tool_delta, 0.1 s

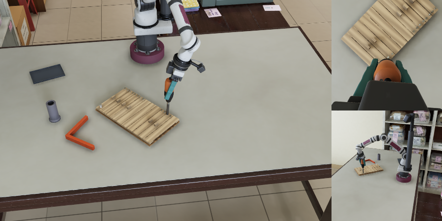R 1 997 1195, -33 94 -1, 5 2 100, 37. Camera 1130, 0 67 74, 100 1 0

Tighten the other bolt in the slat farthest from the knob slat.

R489505494505512501490
